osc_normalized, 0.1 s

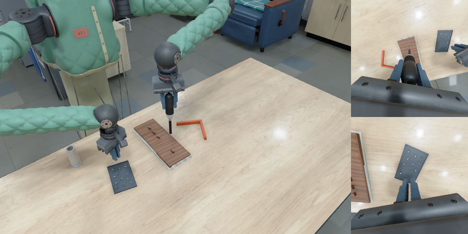R 701 -207 883, 0 0 -100, 32 -95 0, 7. L 762 23 1063, 0 -1 -100, -51 -86 0, 33. Base. Camera 1422 -450 1693, -61 46 -65, 62 78 -2

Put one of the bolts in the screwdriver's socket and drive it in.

[0.019, -0.001, -0.029, -0.003, -0.003, 0.190, 0.84, 0.000, 0.000, 0.000, 0.000, 0.000, 0.000, 1.00, 0.000, 0.000, 0.000]
